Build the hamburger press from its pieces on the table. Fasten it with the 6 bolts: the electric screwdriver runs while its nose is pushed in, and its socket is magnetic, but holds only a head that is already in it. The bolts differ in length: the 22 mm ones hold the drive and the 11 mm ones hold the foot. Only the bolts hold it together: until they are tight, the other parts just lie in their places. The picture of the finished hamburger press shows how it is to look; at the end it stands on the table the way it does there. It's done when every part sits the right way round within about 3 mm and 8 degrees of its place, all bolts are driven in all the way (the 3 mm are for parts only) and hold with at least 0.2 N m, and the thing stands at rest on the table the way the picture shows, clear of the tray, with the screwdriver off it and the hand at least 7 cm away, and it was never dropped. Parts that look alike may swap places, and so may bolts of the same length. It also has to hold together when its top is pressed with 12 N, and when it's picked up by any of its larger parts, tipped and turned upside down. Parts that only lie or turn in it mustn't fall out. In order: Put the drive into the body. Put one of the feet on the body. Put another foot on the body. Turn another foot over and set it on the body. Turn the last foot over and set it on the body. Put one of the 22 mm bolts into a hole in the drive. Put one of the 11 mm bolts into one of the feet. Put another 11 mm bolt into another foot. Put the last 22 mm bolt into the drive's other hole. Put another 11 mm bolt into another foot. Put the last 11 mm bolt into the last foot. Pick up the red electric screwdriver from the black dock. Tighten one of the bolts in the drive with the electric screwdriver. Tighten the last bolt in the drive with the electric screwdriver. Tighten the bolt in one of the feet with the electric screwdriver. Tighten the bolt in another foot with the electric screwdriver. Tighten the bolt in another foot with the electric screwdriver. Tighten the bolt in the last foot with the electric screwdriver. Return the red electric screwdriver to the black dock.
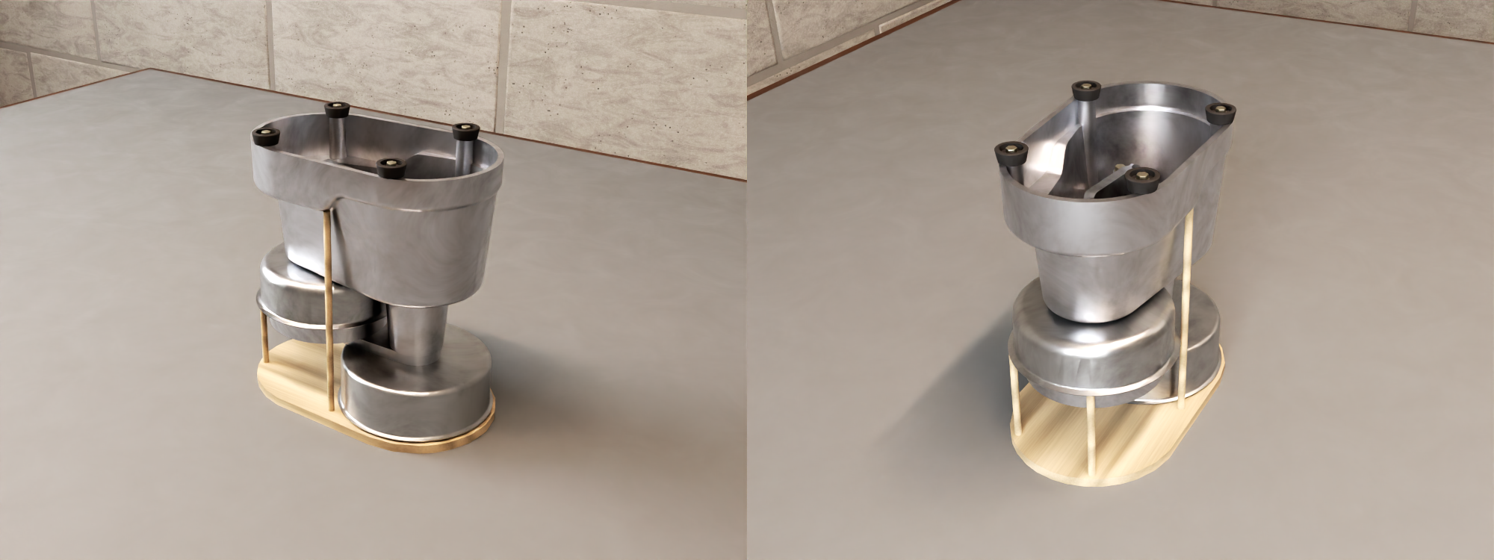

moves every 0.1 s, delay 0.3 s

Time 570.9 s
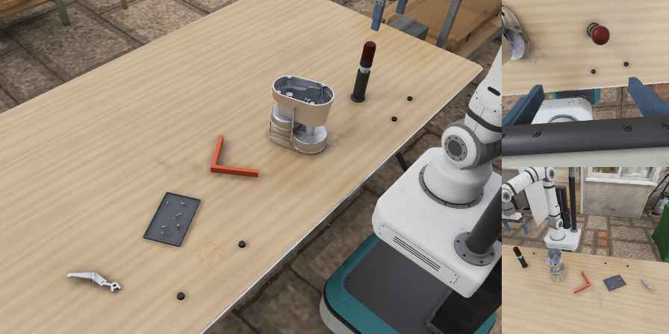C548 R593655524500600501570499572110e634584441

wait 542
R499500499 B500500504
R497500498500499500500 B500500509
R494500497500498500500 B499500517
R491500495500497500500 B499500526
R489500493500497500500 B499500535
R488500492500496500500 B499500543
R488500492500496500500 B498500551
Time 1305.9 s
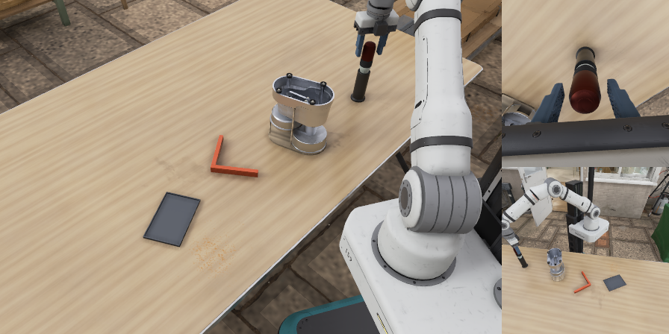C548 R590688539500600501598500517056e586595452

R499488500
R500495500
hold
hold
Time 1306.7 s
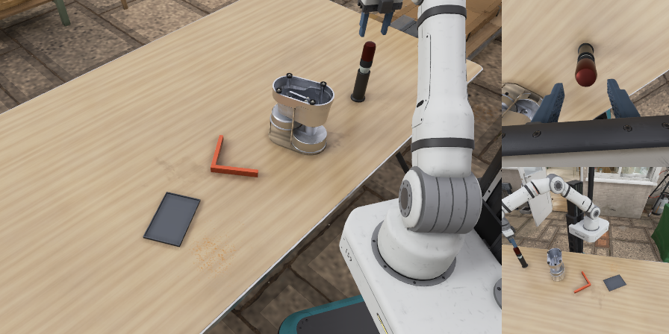C548 R590673539500600501598500517056e586591449

hold
hold
hold
hold
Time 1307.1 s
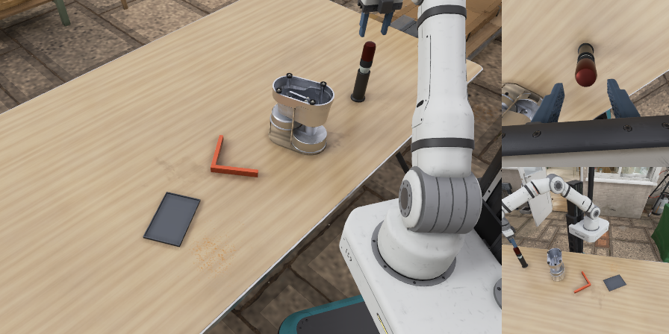C548 R590674539500600501598500517056e586591449

hold
hold
hold
hold
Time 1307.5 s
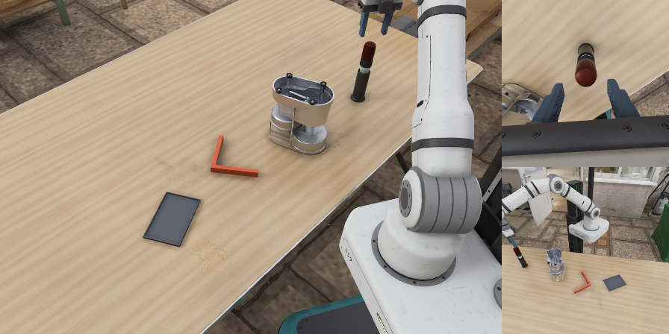C548 R590674539500600501598500517056e586591449

done
